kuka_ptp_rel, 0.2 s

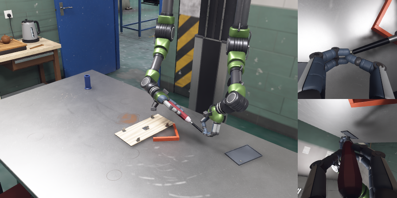R joints -22 4 51 118 -51 99, 408 123 143, -15 88 -44, -83 -36 -42, 19, tips 0 -18 145, 12 19 146, -12 17 146. L joints 31 -6 74 40 -97 25, 383 266 66, 29 -20 -93, -36 -93 8, 0, tips 0 4 127, 12 -3 130, -12 -3 130. Torso joints 827. Base. Camera 1408 800 836, -67 -59 -46, -67 75 2

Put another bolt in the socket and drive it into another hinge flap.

R: GRIP(3.9)
L: PTP_REL {A1 -0.04, A2 0.01, A3 -0.15, A4 0.01, A5 0.13, A6 -0.07}
